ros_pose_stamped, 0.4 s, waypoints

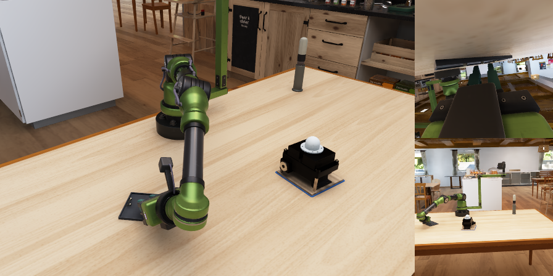R 300 -325 29, -86 9 -50, -11 -99 0, 19. Camera 875 -647 553, -66 58 -48, 66 75 0
pose: {position: {x: 0.2999, y: -0.3254, z: 0.0286}, orientation: {x: -0.865, y: 0.046, z: 0.499, w: 0.028}}
gripper: {position: 0.0193}

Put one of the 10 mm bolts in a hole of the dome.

pose: {position: {x: 0.3005, y: -0.3244, z: 0.0203}, orientation: {x: -0.865, y: 0.046, z: 0.499, w: 0.028}}
gripper: {position: 0.0133}
